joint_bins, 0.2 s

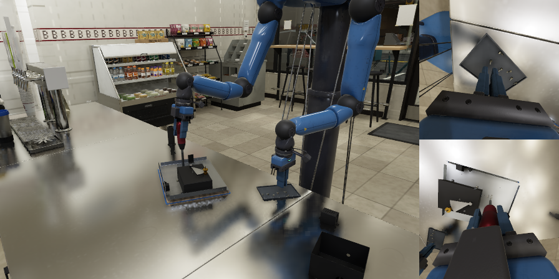R joints 5 21 87 1 -97 -5, 599 -262 201, 19 0 -98, 0 -100 0, 36. L joints -17 -5 91 0 -87 -73, 389 122 38, 0 0 -100, 100 1 0, 9. Torso joints 778. Base. Camera 1241 693 597, -61 -72 -35, -76 65 -3

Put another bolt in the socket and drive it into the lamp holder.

128 128 128 128 129 128 1 128 128 128 128 128 128 26 128 128 128 128
